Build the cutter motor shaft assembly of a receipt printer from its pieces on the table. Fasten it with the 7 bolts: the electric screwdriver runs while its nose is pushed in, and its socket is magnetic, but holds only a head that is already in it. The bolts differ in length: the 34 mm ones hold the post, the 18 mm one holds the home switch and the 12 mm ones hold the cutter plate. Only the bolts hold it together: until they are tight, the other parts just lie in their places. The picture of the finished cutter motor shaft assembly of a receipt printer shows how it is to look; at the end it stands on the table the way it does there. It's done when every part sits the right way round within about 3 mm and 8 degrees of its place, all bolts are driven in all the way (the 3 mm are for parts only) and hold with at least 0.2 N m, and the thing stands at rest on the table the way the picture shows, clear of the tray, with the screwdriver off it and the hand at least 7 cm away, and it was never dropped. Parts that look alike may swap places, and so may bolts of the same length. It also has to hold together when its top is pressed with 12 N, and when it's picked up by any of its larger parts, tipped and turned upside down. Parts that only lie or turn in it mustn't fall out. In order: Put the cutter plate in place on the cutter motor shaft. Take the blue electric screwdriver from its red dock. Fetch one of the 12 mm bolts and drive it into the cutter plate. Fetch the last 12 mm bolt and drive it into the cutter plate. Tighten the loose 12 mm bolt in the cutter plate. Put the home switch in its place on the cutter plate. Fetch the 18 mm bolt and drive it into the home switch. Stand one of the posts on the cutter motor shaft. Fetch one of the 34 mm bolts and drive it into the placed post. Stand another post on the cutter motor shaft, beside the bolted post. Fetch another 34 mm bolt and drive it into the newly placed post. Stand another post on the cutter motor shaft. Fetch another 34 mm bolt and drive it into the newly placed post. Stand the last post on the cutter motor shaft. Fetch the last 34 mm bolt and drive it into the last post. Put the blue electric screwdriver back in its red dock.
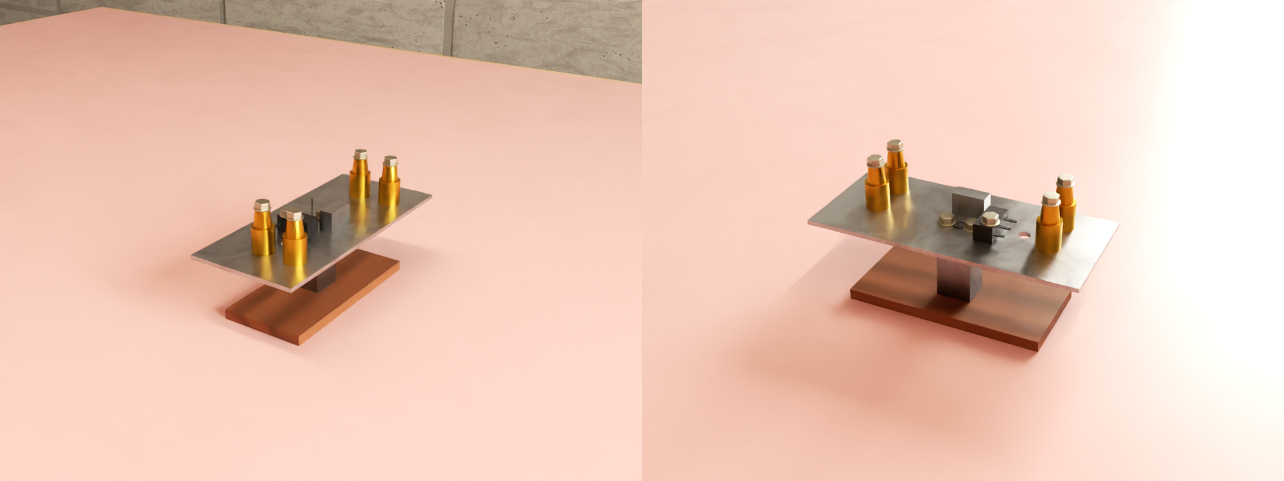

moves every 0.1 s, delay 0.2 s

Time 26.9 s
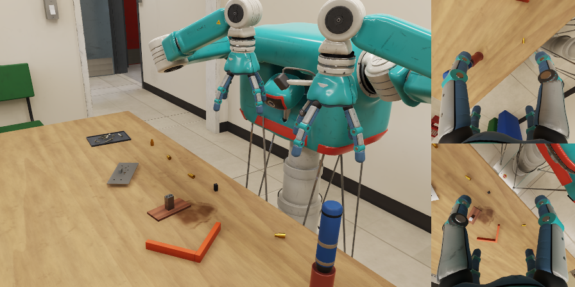C522 R513569486500600501555501416126t500427623i572500623m500572623r428500623e465546530 L547566414500600500446500584126t500573623i573500623m500427623r427500623e611538392

R482508507500508500500e482490520
R470514512500513500500t500509499i490500499m500490499r510500499e474486531
R462519515500518500500t500506500i490500500m500489500r510500500e472484540 Le499501500
R458521517500520500500t500506500i489500500m500489500r511500500e474486544
R458523519500520501500t500506500i488500500m500488500r512500500
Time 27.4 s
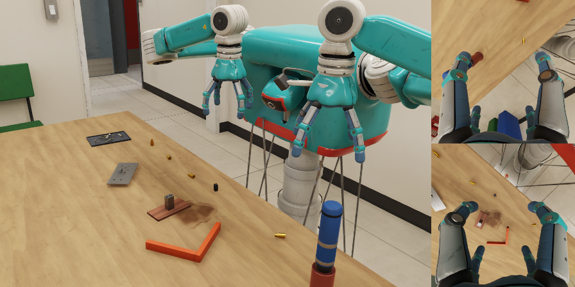C522 R503574490500600501541501409105t500441623i559500623m500559623r441500623e457542538 L547566414500600500446500584126t500573623i573500623m500427623r427500623e611539392

R457525519500520500500t500506500i489500500m500489500r511500500
R455523517500520500500t500507500i489500500m500489500r511500500
R454522517500520500500t500508500i488500500m500488500r512500500
R456521518500520501500t500509500i488500500m500488500r512500500
R456521519500520501500t500509500i488500500m500488500r512500500
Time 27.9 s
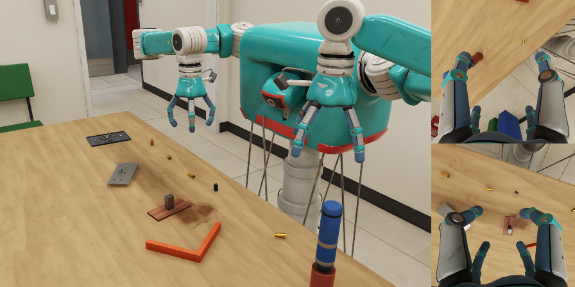C522 R479588500501600501504501400079t500450623i543500623m500543623r457500623e446544561 L547566414500600500446500584126t500573623i573500623m500427623r427500623e611537392

R455522519500520500500t500511500i488500500m500488500r512500500
R455523518500520500500t500512500i487500500m500487500r513500500
R456523518500520501500t500512500i492500500m500494500r508500500
R456523518500520501500t500512500i494500500m500494500r506500500e499506524
R456523517500520501500t500510500i498500499m500498499r502500499
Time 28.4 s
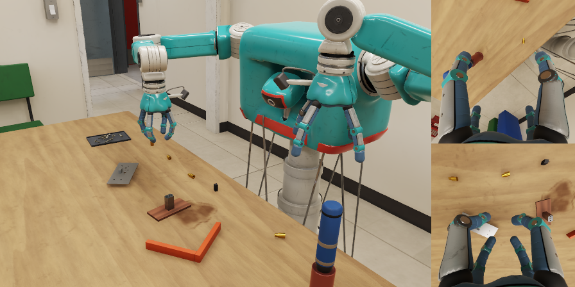C522 R454601510501600501466502406047t500466623i526500624m500526624r474500624e443550580 L547566414500600500446500584126t500573623i573500623m500427623r427500623e611537392

R456524517500520500500t500510496i483500493m500482493r517500493e502515516
R459524516499519500500t500519490i469500482m500469482r531500482
R466523514500516501500t500523486i465500475m500465475r535500475
R474520511500512501500t500515492i479500486m500479486r521500486
R485514506500507501500t500489507i516500508m500514507r484500508
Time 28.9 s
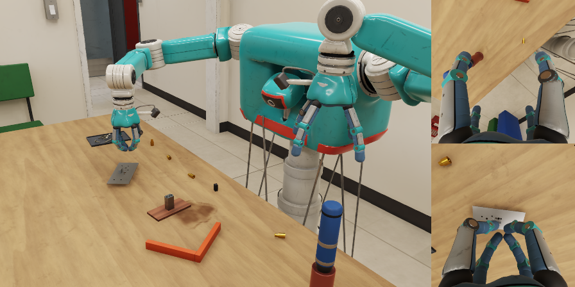C522 R430615519501600501434501425007t500486618i506500616m500507616r494500616e443557590 L547566414500600500446500584126t500573623i573500623m500427623r427500623e611537392

R493509503t500488508
R499503501500501500500
R501500500
hold
hold
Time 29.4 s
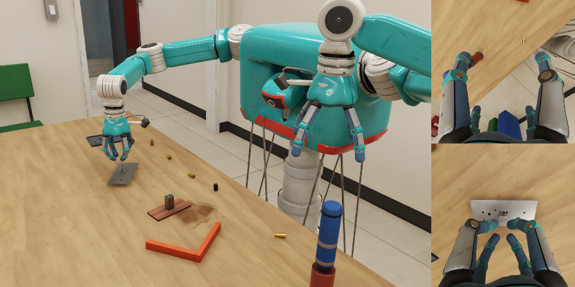C522 R424621521501600501428501431025t500480622i519500622m500519622r481500622e444560591 L547566414500600500446500584126t500573623i573500623m500427623r427500623e611537392

hold
hold
hold
hold
hold
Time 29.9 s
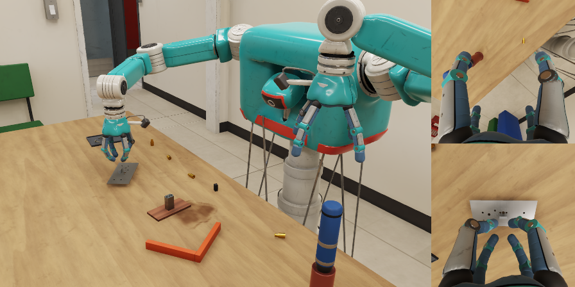C522 R424621521501600501428501431027t500480623i521500623m500520623r479500623e444560590 L547566414500600500446500584126t500573623i573500623m500427623r427500623e611537392

hold
hold
hold
hold
hold
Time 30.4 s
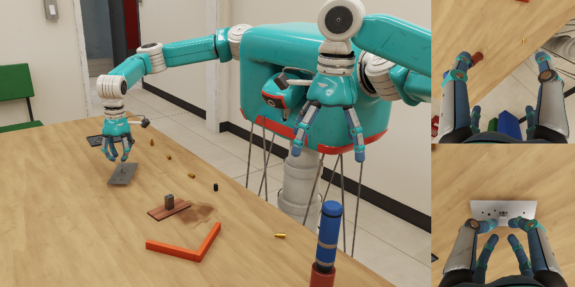C522 R424621521501600501428501431027t500480623i521500623m500520623r479500623e444560591 L547566414500600500446500584126t500573623i573500623m500427623r427500623e611537392

hold
hold
hold
hold
hold
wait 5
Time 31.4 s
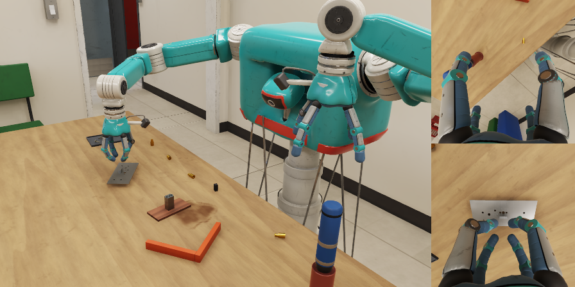C522 R424621521501600501428501431027t500480623i521500623m500520623r479500623e444560591 L547566414500600500446500584126t500573623i573500623m500427623r427500623e611537392

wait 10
R500500501
R500508501
R500516500
R500520500
R500519501
R500513501
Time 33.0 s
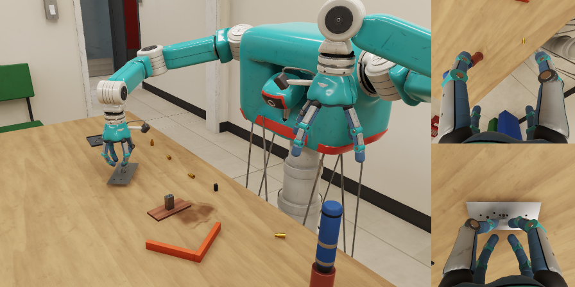C522 R424627521501600501428501431027t500480623i521500623m500520623r479500623e444562590 L547566414500600500446500584126t500573623i573500623m500427623r427500623e611537392

R500505500499501500500
R500501499
hold
hold
hold
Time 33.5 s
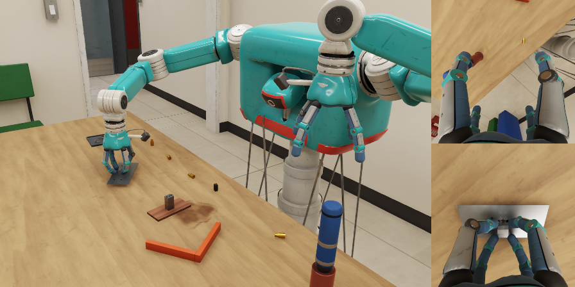C522 R424632521501600500427501432027t500480623i521500623m500520623r479500623e445566590 L547566414500600500446500584126t500573623i573500623m500427623r427500623e611537392

hold
R501499500
hold
R501499500t500504500i495500500m500496500r505500500
hold
Rt500504500
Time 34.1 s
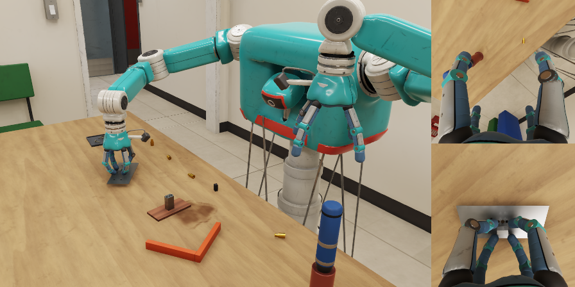C522 R424633521501600500427501432027t500480623i521500623m500520623r479500623e445566589 L547566414500600500446500584126t500573623i573500623m500427623r427500623e611537392

Rt500499500i495500500m500496500r505500500
Ri495500500m500496501r505500500
Ri495500500r505500500
Ri495500500m500495500r505500500
Ri500500499m500494500r501500500
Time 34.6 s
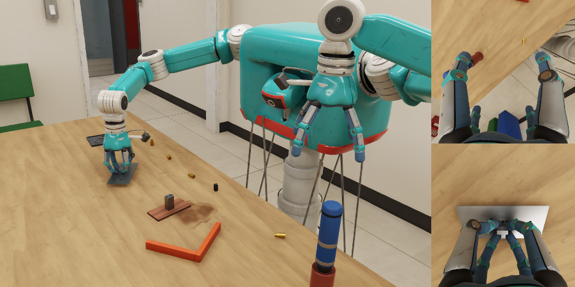C522 R424633521501600500427501432021t500480623i514500623m500515623r486500623e445566589 L547566414500600500446500584126t500573623i573500623m500427623r427500623e611537392

Ri500500499m500494499
Rt500506497i490500495m500491495r510500495
Rt500515492i476500486m500479486r522500486
Rt500523486i467500476m500470475r531500476
Rt500524485i466500474m500469474r531500475
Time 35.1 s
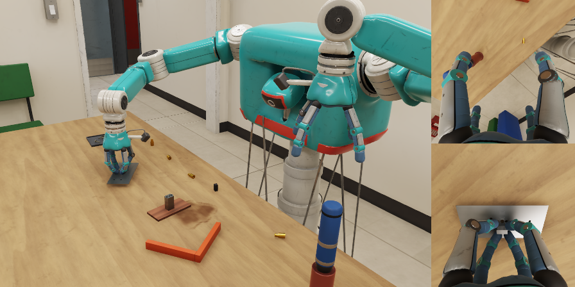C522 R424632521501600500427501432017t500480623i513500623m500511623r489500623e445566589 L547566414500600500446500584126t500573623i573500623m500427623r427500623e611537392

Rt500518489i466500473m500472477r529500477
Rt500518489i476500481m500477481
hold
hold
hold
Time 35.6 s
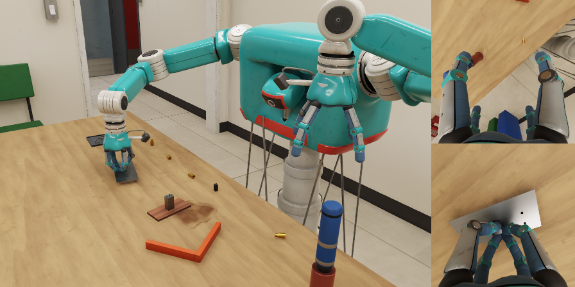C522 R424633521501600500427501432004t500486620i505500620m500503619r493500621e445566589 L547566414500600500446500584126t500573623i573500623m500427623r427500623e611537392

hold
Ri477499481
Ri477499481
Ri477499481
Ri477499481
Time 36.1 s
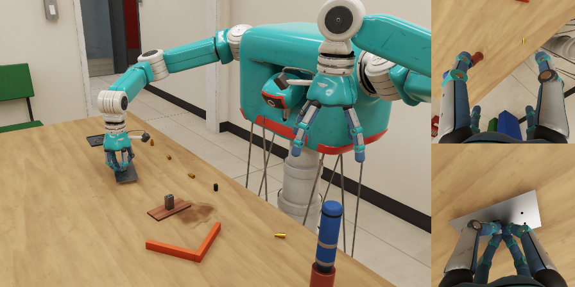C522 R424633521501600500427501432004t500486620i505500620m500503619r493500621e445566589 L547566414500600500446500584126t500573623i573500623m500427623r427500623e611537392

Ri477499481
Ri477499481
Ri477498481
Rt500519488i477498481
Ri477498481
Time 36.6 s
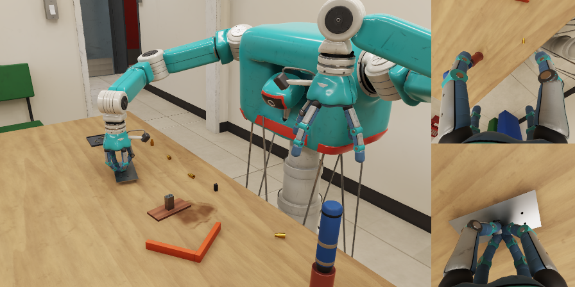C522 R424633521501600500427501432004t500486620i505500620m500503619r493500621e445566589 L547566414500600500446500584126t500573623i573500623m500427623r427500623e611537392

Ri477498481
Ri477498482
Ri477498482
Ri477498482
Ri477497482
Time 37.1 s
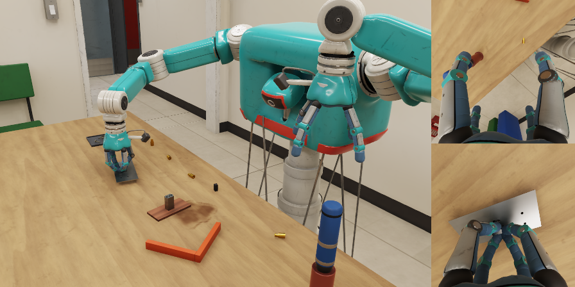C522 R424633521501600500427501432004t500486620i505500620m500503619r493500621e445566589 L547566414500600500446500584126t500573623i573500623m500427623r427500623e611537392

Ri477497482
Rt499519488i477497482r528500477
Rt499519488i477497482
Rt499519488i477497482
Rt499519488i477497482
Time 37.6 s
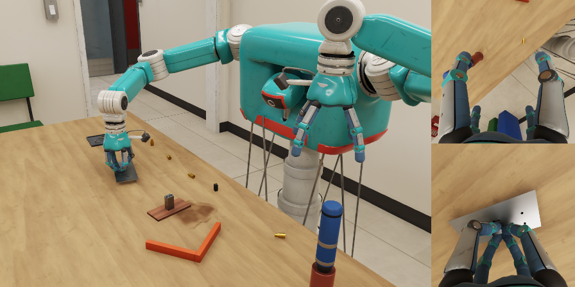C522 R424633521501600500427501432004t500486620i505500620m500503619r493500621e445566589 L547566414500600500446500584126t500573623i573500623m500427623r427500623e611537392

Rt499519488i477497482
Rt499519488i477496482
Rt499519488i477496482
Rt499519488i477496482
Rt499519488i477496482
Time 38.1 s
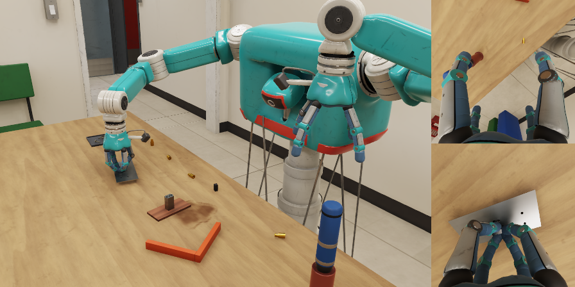C522 R424633521501600500427501432004t500486620i505500620m500503619r493500621e445566589 L547566414500600500446500584126t500573623i573500623m500427623r427500623e611537392

Rt499519488i477496482
Rt499519488i477496482
Rt499519488i477496482
Rt499519488i477496482
Rt499519488i478495482
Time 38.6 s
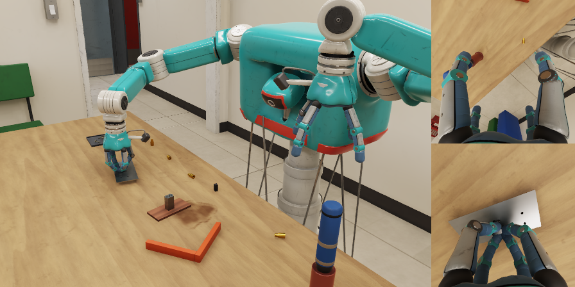C522 R424633521501600500427501432004t500486620i505500620m500503619r493500621e445566589 L547566414500600500446500584126t500573623i573500623m500427623r427500623e611537392

Rt499519487i478495482
Rt499519487i478495482
Rt499519487i478495482
Rt499519487i478495482
Rt499519487i478495483
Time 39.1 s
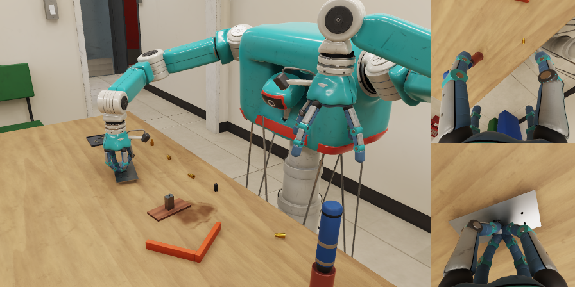C522 R424633521501600500427501432004t500486620i505500620m500503619r493500621e445566589 L547566414500600500446500584126t500573623i573500623m500427623r427500623e611537392

Rt499519487i478495483
Rt499519487i478495483
Rt499520487i478495483
Rt499520487i478495483
Rt499520487i478495483
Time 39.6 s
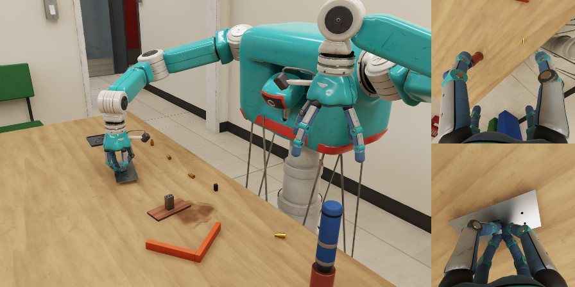C522 R424633521501600500427501432004t500486620i505500620m500504619r493500621e445566589 L547566414500600500446500584126t500573623i573500623m500427623r427500623e611537392

Rt499520487i478495483
Rt499520487i479494483
Rt499520487i479494484
Rt499520487i479494484
Rt499520487i479494484
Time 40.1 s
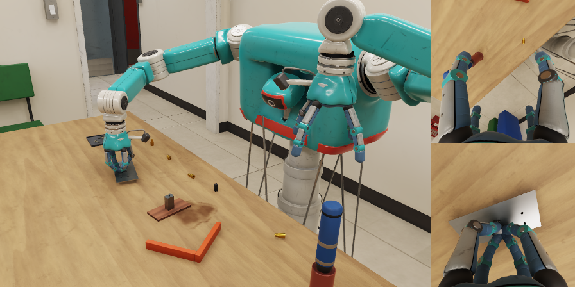C522 R424633521501600500427501432004t500486620i505500620m500504619r493500621e445566589 L547566414500600500446500584126t500573623i573500623m500427623r427500623e611537392

Rt499520486i479494484m500477480
Rt499520486i479494484
Rt499520486i479494484
Rt499520486i479494484
Rt499520486i479494484
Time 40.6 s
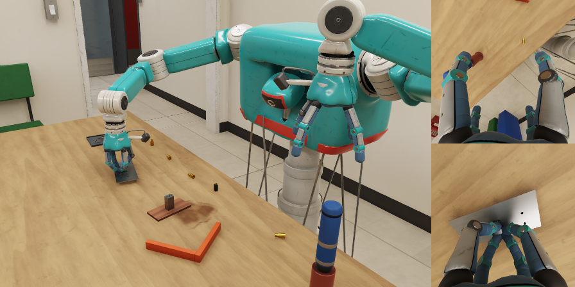C522 R424633521501600500427501432004t500486620i505500620m500504619r493500621e445566589 L547566414500600500446500584126t500573623i573500623m500427623r427500623e611537392

Rt499520486i479494484
Rt499520486i479494484
Rt499521486i480494484
Rt499521486i480493484
Rt498520487i479493485r528501477
Rt498520487i480493485r528501477
Rt499521486i480493485
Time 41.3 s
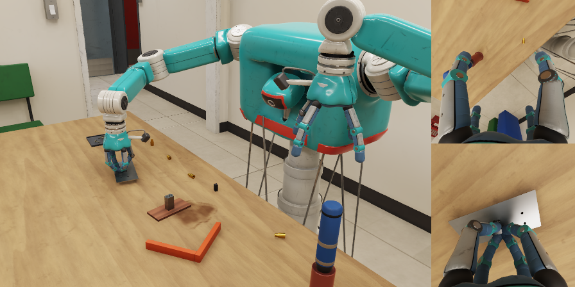C522 R424633521501600500427501432004t500486620i505500620m500504619r493500621e445566589 L547566414500600500446500584126t500573623i573500623m500427623r427500623e611537392

Rt499521486i480493485
Rt499521485i480493485
Rt498520486i480493485r528501476
Rt498520486i480493485r528501476
Rt498520487i480492486r528501476
Rt498521486i481493486r528500477
Rt498521485i481493486
Rt498520486i480492485r528501476
Rt498520486i481492485r528501476
Rt498520487i481492486r528501476
Rt498521485i481493486r528500477
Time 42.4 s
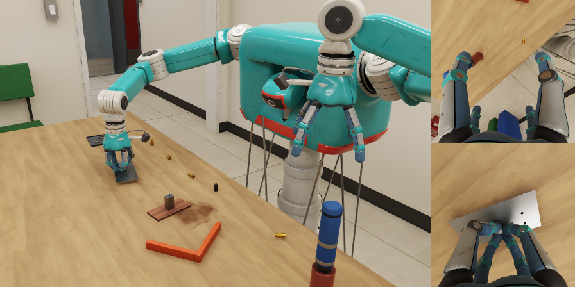C522 R424633521501600500427501432004t500486620i505500620m500504619r493500621e445566589 L547566414500600500446500584126t500573623i573500623m500427623r427500623e611537392

Rt498521485i481493486
Rt498520486i481492486r528502476
Rt498520486i481492486r528502476
Rt498520486i481492486r529501475
Rt498520486i481492486r529501475
Rt498520486i482492487r529501475
Rt498520486i482492487r529501474
Rt498520486i482491487r529501474
Rt498521486i482492487r528500477
Rt498521486i482492488
Rt498520486i482491487r528502475
Rt498520486i482491487r529502475
Rt498520486i482491487r529502475
Rt498520487i482491488r529502475
Rt498520487i483491488r529502475
Rt498521486i483492488r528500477
Rt498521486i483492488
Rt498520486i483491488r529502475
Rt498520487i483491488r529502475
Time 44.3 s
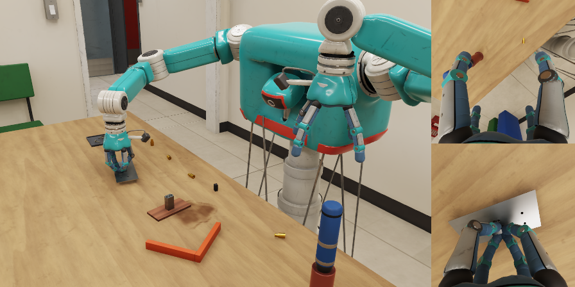C522 R424633521501600500427501432004t500486620i505500620m500504619r493500621e445566589 L547566414500600500446500584126t500573623i573500623m500427623r427500623e611537392

Rt498520486i483491488r529502474
Rt498521486i484492489r528500477
Rt498521486i484492489
Rt498520486i483490488r529502475
Rt498520487i483490489r529502475
Rt498520487i483490489r529502475
Rt498521485i484491489r528500477
Rt498521485i484491489
Rt498520487i484490489r529502475
Rt498520487i484490489r529502474
Rt498520487i484490489r529502474
Rt498521485i485491489r528500477
Rt498521485i485491489
Rt498521486i485491490
Rt498520487i484490489r529502474
Rt498520487i484490489r529502474
Rt498520487i484490490r529502474
Rt498521486i485491490r528500477
Rt498521485i485491490
Rt498521486i485491490
Rt498520487i484490489r529502474
Rt498520487i484490490r529502474
Rt498521486i485491490r528500477
Rt498521485i485491490
Rt498521486i485491490
Rt498520487i484490490r529502474
Rt498520487i485490490r529502474
Rt498520487i485490490r530502473
Rt498521485i485492490r528500477
Rt498521485i485491490
Rt498521486i486491490
Rt497520487i485490490r529502474
Rt497519487i485490490r529502473
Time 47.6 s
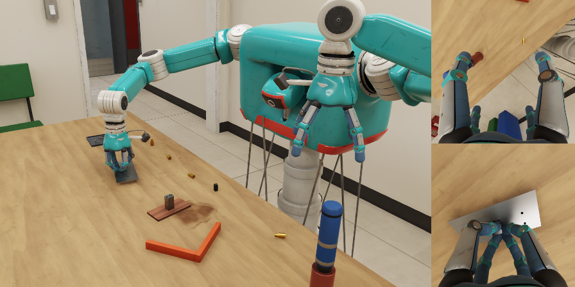C522 R424633521501600500427501432004t500486620i505500620m500504619r493500621e445566589 L547566414500600500446500584126t500573623i573500623m500427623r427500623e611537392

Rt497519487i485490490r530502473
Rt498521486i486492491r528500477
Rt498521486i486492491
Rt498520486i486492491
Rt497519487i485490490r529502474
Rt497520487i485490490r530502473
Rt498521486i486492491r528500477
Rt498521486i486492491
Rt498520486i486492491
Rt497519487i485490490r529502473
Rt497519487i485490490r530502473
Rt498521486i486492491r528500477
Rt498521486i486492491
Rt498520486i486492491
Rt497519487i485490490r529502473
Rt497519487i485490490r530502473
Rt498521486i486492491r528500477
Rt498521486i486492491
Rt498520486i486492491
Rt497519487i485490490r529502473
Rt497519487i485491490r530502473
Rt498521486i486492491r528500477
Rt498521486i486492491
Rt498520486i486492491
Rt497519487i485491490r530502473
Rt497519487i485491490r530502473
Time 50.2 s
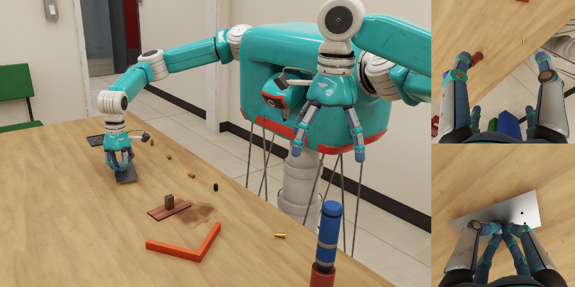C522 R424633521501600500427501432004t500486620i505500620m500504619r493500621e445566589 L547566414500600500446500584126t500573623i573500623m500427623r427500623e611537392

Rt498521486i486492491r528500477
Rt498521486i486492491
Rt498518488i486492491m500478481r527500478
Rt498514492i488492493m500481485r526502479
Rt498511494i491496495m500485489r522502484
Rt499505498i496497498m500493496r511501494
Rt500500499i500500499m500500499r499500500
Rt500499500i501500500m500501500r498500500
R501498501t500498499i502500499m500503499r498500499
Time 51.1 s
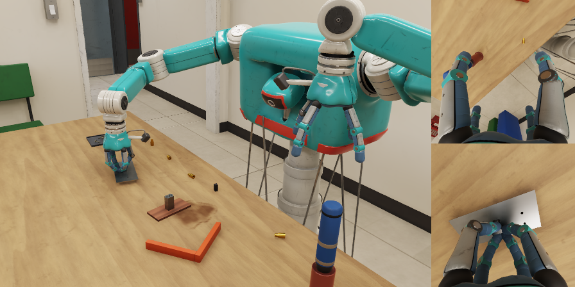C522 R424633521501600500427501432005t500485621i505500620m500504620r493500621e445566589 L547566414500600500446500584126t500573623i573500623m500427623r427500623e611537392

Rt500497500i504500500m500503500r497500500
Ri503500500m500503500
Rt500499500r498500500
Rt500502499
Rt500504499r499500499
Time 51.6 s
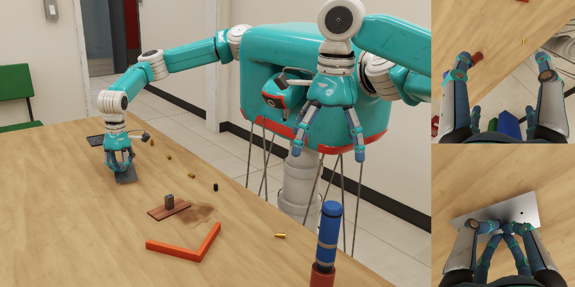C522 R424633521501600500427501432013t500482621i509500620m500508620r489500622e445566589 L547566414500600500446500584126t500573623i573500623m500427623r427500623e611537392

hold
R500494500500499500500t500503500
R500488501
R501486501500495501500
R501489502500491501500t500500501i504500501m500504501r497500501
R501491504500487500500t500497502i508500502m500509502r494500502
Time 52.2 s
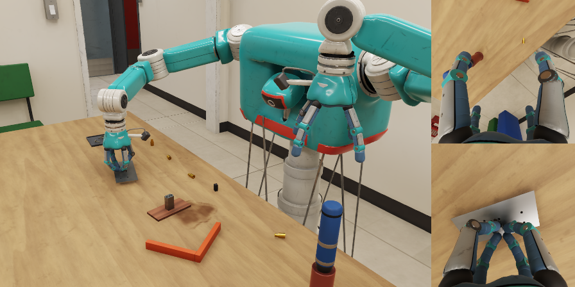C522 R424631521501600500428501431010t500485621i510500621m500509620r487500621e445565590 L547566414500600500446500584126t500573623i573500623m500427623r427500623e611537392

R501492505500484499500t500495502i509500502m500510503r493500502
R501493504500484500500m500508502
R501494503500487500500t500496501i505500501m500505502
R501495502500490500500m500503501
R501495502500494500500
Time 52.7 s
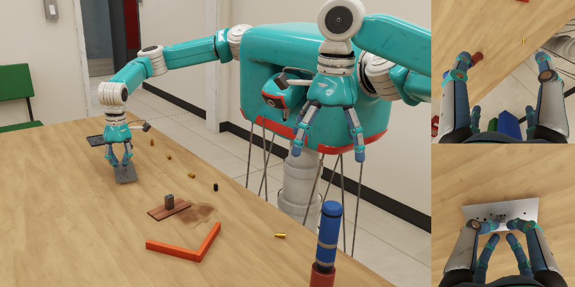C522 R424627522501600500447501416022t500482622i518500622m500517622r481500622e444562592 L547566414500600500446500584126t500573623i573500623m500427623r427500623e611537392

R501496501500497500500r499500500
hold
hold
hold
hold
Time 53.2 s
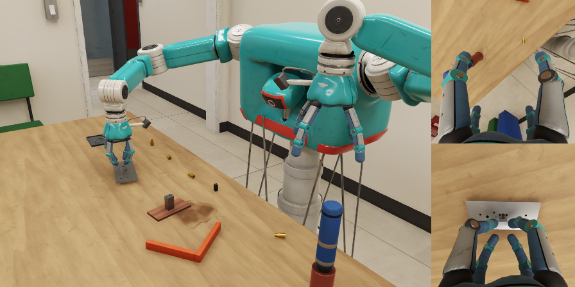C522 R424625523501600500456501410027t500479623i520500623m500520623r480500623e444562593 L547566414500600500446500584126t500573623i573500623m500427623r427500623e611537392

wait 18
R500502501
R500510501500501500500
R501514501500502500500
R501511501
R500505501e499500498
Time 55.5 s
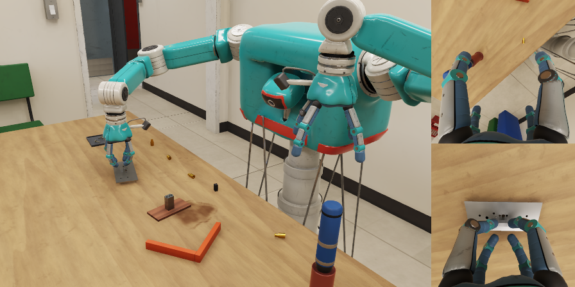C522 R424628523501600500455501411027t500479623i520500623m500520623r480500623e445563592 L547566414500600500446500584126t500573623i573500623m500427623r427500623e611537392

R500502500
hold
R501499500
hold
R501499500
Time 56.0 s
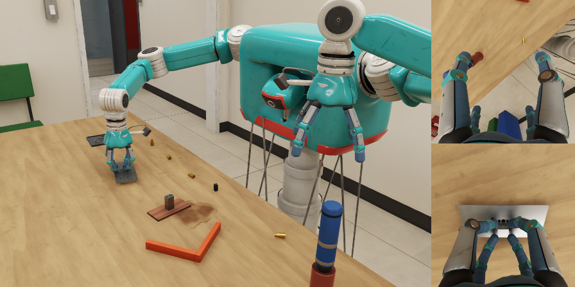C522 R424632523501600500454501411027t500479623i520500623m500520623r480500623e445564592 L547566414500600500446500584126t500573623i573500623m500427623r427500623e611538392

hold
R500499500
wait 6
R501498501
hold
hold
hold
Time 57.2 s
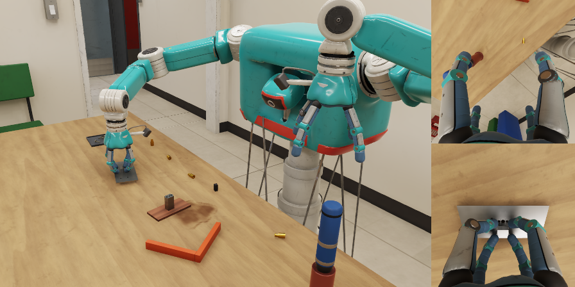C522 R424632523501600500454501411027t500479623i520500623m500520623r480500623e445564592 L547566414500600500446500584126t500573623i573500623m500427623r427500623e611538392

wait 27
Rt500502500i498500500m500498500r502500500
Rt500505500i495500500m500495500r504500500
hold
Rt500505500i495500500m500495500r504500500
Rt500499500i495500500m500495500r504500500
Rt500499500i495500500m500495500r504500500
Ri495500500m500494500r504500500
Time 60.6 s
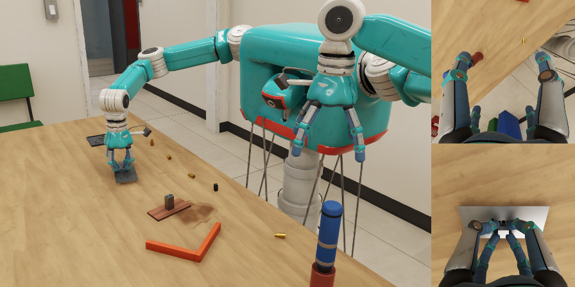C522 R424632523501600500454501411019t500483624i515500623m500515623r483500623e445564592 L547566414500600500446500584126t500573623i573500623m500427623r427500623e611538392

Ri499500500m500499500r505500501
Rm500500499r505500500
Rt500504499i493500497m500493497r505500498
Rt500513493i480500488m500479488r517500488
Rt500522487i469500478m500469478r527500478
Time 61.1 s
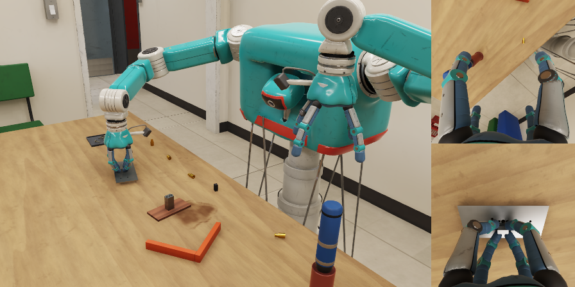C522 R424632523501600500454501411018t500482623i514500624m500513624r488500624e445564592 L547566414500600500446500584126t500573623i573500623m500427623r427500623e611538392

Rt500525484i467500473m500467474r530500475
Rt500520487i466500473m500468473r527500478
Ri467500474
Rm500469474
hold
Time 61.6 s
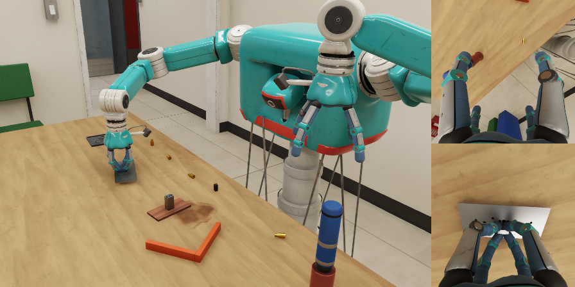C522 R424632523501600500454501411009t500487621i511500623m500510623r491500621e445564592 L547566414500600500446500584126t500573623i573500623m500427623r427500623e611538392

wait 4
Rm500468474
Rr527501479
Rt500519488r527501479
Rr527501479
Rr527501479
Rr527501479
Ri467501474m500468473r527501479
Ri467501474r527501479
Ri467501474r527501479
Ri467501474r526501479
Ri467501474r526501479
Ri467501474r526501479
Ri467501474r526501479
Ri467501474r526501479
Ri467501474r526501479
Ri467501474r526501479
Ri467502474r526502479
Ri467502474r526502479
Ri467502474r526502479
Ri467502474r526502479
Ri467502474r526502479
Ri467502474r526502479
Ri467502474r526502479
Ri467502474r526502479
R501496500t500518488i467502474m501468472r526502479
R501490500i467502474r526502479
R502482498501502500500i467502474r526502479
R510477489501508500500i467502474r526502479
R520477478500515500500i467502474m501468472r526502479
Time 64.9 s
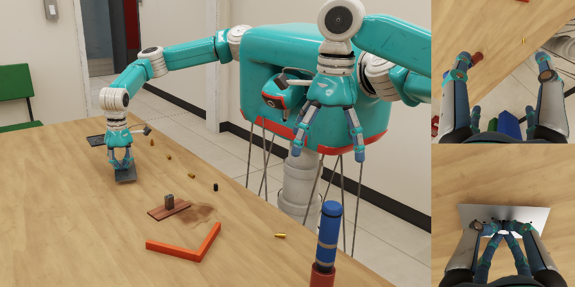C522 R425630523501600500454501411009t500487621i512500623m500509623r491500621e445564592 L547566414500600500446500584126t500573623i573500623m500427623r427500623e611538392

R527479470500521500500i467502474m501468472r526502479
R529482467500525500500i467502474m501468472r526502479
R530484465500526501500i467502474m501468472r526503480
R531486464500526500500i467502474m501468472r526503480
R531486463500526500500i467503474m501468472r526503480
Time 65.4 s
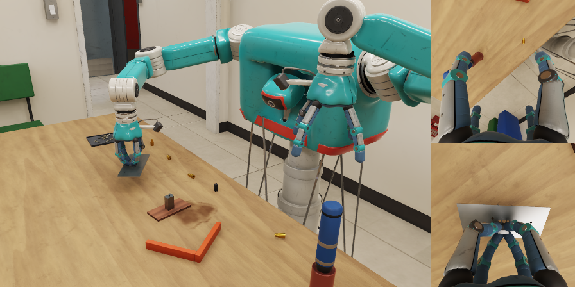C522 R436620509501600501426501433009t500487621i512500623m500509623r491500621e444562583 L547566414500600500446500584126t500573623i573500623m500427623r427500623e611538392

R530486464500527500500i467503474m501468472r526503480e507497463
R528486465500526500500i467503474m501468472r526503480
R526488466500524500500i467503474m501468472r526503480 L501498501
R523491470500521501500t500518489i467503474m501468472r526503480
R519493476499517501500i467503474m501468472r526503480
